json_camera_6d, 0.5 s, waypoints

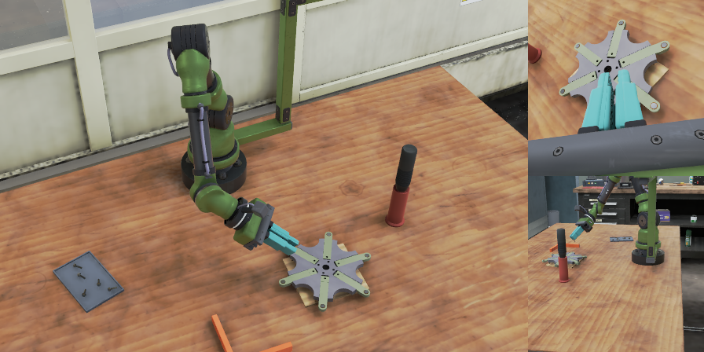R 56 152 1569, 80 52 32, -29 78 -55, 8. Camera 1290, 3 -73 -68
{"arm": {"position": [0.056, 0.152, 1.569], "rotation": [0.531, -0.347, -0.773, -0.288, 0.784, -0.550], "gripper": 0.008}}

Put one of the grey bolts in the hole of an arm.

{"arm": {"position": [0.148, 0.175, 1.589], "rotation": [0.390, -0.609, -0.691, -0.174, 0.688, -0.704], "gripper": 0.000}}
